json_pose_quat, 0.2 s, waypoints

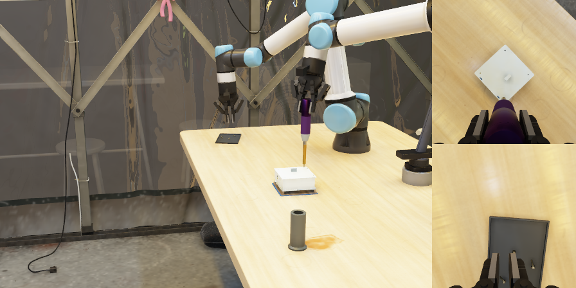R 518 -620 107, -8 9 -99, 96 -25 -10, 10. L 379 -55 266, 22 20 -95, 71 -70 1, 32. Camera 979 1712 656, -16 -95 -27, -99 17 -1
{"right": {"position": [0.518, -0.620, 0.107], "rotation": [0.058, -0.789, -0.611, 0.004], "gripper": 0.010}, "left": {"position": [0.379, -0.055, 0.266], "rotation": [0.053, -0.912, -0.381, -0.141], "gripper": 0.032}}

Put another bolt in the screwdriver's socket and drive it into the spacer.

{"right": {"position": [0.514, -0.652, 0.094], "rotation": [0.006, -0.813, -0.582, 0.003]}, "left": {"position": [0.379, -0.055, 0.267], "rotation": [0.051, -0.913, -0.382, -0.136], "gripper": 0.022}}
